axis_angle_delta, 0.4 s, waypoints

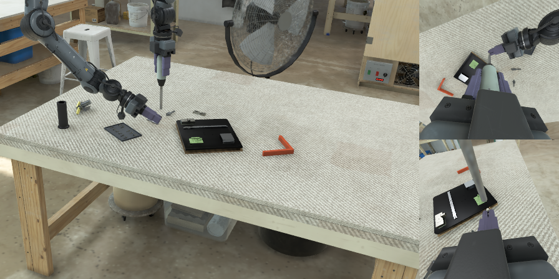R 451 -11 881, 70 54 -46, 61 -79 0, 2. L 462 0 1080, 0 0 -100, -100 0 0, 35. Base. Camera 1841 -1016 1663, -65 61 -45, 66 75 6

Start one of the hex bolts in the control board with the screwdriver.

right position: -0.3 0.3 3.0; rotation: 0.00 -0.01 -1.00 17.4; gripper: 0.0
left position: 0.0 0.0 0.1; rotation: -0.59 -0.21 0.78 0.4; gripper: 0.0
base: 0.0 0.0 0.0
